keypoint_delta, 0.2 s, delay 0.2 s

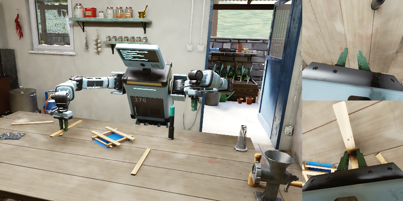R -543 587 1409, 0 100 0, -94 0 33, 24. L 281 428 1405, 0 99 -17, 52 15 84, 30. Base. Camera 691, 1 26 97, 100 -3 0

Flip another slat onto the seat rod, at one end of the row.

R500498499477500508522500492 L561468542499497458479487477
